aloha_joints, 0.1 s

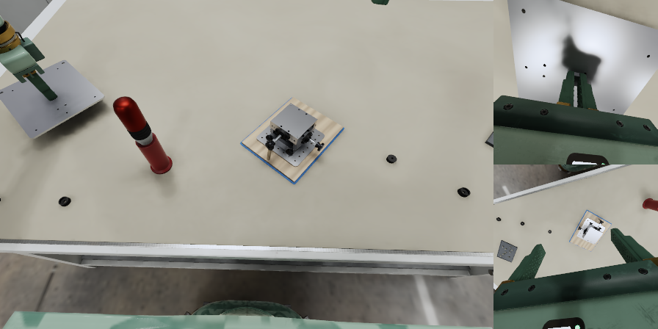R joints 151 37 -89 108 -94 132 -151, 386 -143 378, 0 0 -100, 0 100 0, 110. L joints 108 51 -106 52 129 -96 168, 620 494 55, 0 1 -100, 65 76 0, 7. Torso joints 190. Base. Camera 203 2 445, 51 1 -86, 3 -100 0
[1.894, 0.882, -1.859, 0.907, 2.254, -1.675, 2.940, 0.07, 2.629, 0.645, -1.545, 1.883, -1.641, 2.299, -2.633, 1.00, 0.190, 0.000, 0.000, 0.000]

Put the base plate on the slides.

[1.991, 0.934, -1.881, 1.064, 2.271, -1.739, 3.007, 0.00, 2.619, 0.650, -1.544, 1.892, -1.641, 2.291, -2.626, 1.00, 0.193, 0.000, 0.000, 0.000]
